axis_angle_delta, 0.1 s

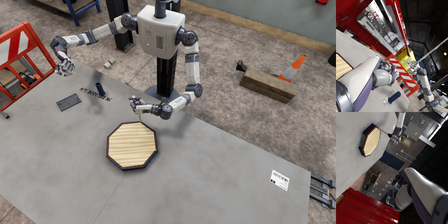R 654 -332 329, 97 17 -19, -18 98 0, 6, tips 17 32 106, 18 62 108, 6 43 74, -10 40 66, -21 39 60. L 582 50 247, -38 -92 6, -92 37 -15, 0, tips 36 -65 102, 20 -35 72, 6 -33 72, -9 -28 67, -21 -28 67. Base. Camera 1071 446 1048, -51 -17 -84, -38 92 5

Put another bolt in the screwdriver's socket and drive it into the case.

right position: 0.0 0.0 0.0; rotation: -0.33 -0.13 -0.93 0.1; gripper: 0.6; thumb: 0.0 0.0 0.0; index: 0.0 0.0 0.0; middle: 0.0 0.1 0.0; ring: 0.0 0.1 -0.1; little: 0.0 0.0 -0.1
left position: -0.1 0.1 -0.1; rotation: 0.89 -0.46 -0.01 0.4; thumb: -0.2 -0.6 -0.4; index: 0.2 -0.8 -1.8; middle: 0.1 -1.1 -1.6; ring: -0.2 -1.3 -1.3; little: -0.2 -1.2 -2.1
base: 0.0 0.0 0.0
